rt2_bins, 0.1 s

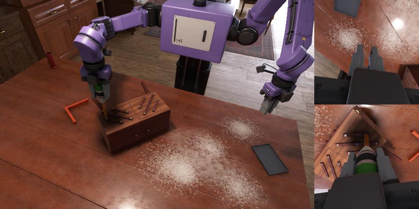R 618 -212 296, 0 -1 -100, 26 -96 1, 37. L 420 381 272, 0 0 -100, 66 -75 0, 14. Base. Camera 1066 182 785, -68 -25 -69, -38 93 3

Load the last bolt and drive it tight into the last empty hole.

0 128 128 127 128 128 128 182 128 128 128 128 128 128 217 128 128 128
